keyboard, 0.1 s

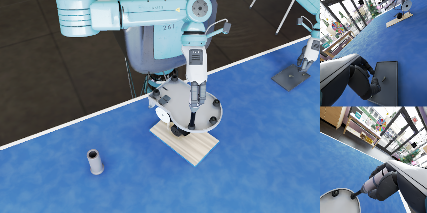R 100 643 556, 3 100 -6, -7 -6 -100, 26, tips 7 28 123, 24 68 125, 7 71 125. L 582 928 955, -17 98 4, 22 0 98, 4, tips 17 -33 106, 18 -61 108, 7 -43 74. Base. Camera 980, 0 78 63, 100 0 0

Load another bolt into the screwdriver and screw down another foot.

R> x15
